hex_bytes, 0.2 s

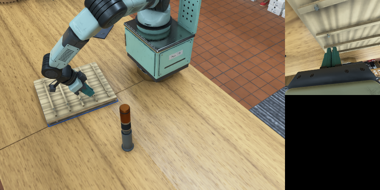R -231 843 815, 46 86 23, -42 -2 91, 6. Camera 912, 0 73 69, 100 1 0

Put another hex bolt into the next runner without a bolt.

81280B829800800800FF9
